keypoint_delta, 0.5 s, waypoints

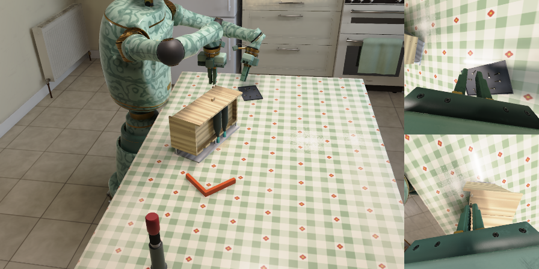R 16 748 1593, 0 100 1, 96 0 -28, 6. L 171 878 1882, -31 88 -35, 34 44 83, 20. Base. Camera 1723, -2 54 84, 100 4 0

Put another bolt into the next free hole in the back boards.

R500501501504501498495501500 L522528491477498561512527549
